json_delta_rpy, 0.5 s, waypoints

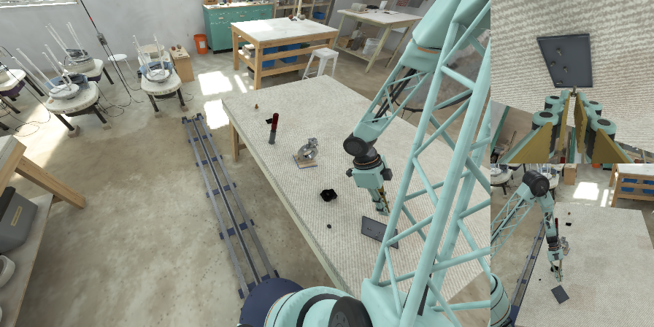R 490 -284 134, -33 -58 -75, 87 -49 0, 8. Base. Head 12 50. Camera 55 226 820, 63 13 -77, 21 -98 0

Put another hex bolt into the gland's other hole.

{"arm": {"position": {"x": 118.4, "y": 119.8, "z": 35.9}, "rotation": {"roll": -20.8, "pitch": 12.5, "yaw": 20.5}, "grip": 0.03}}
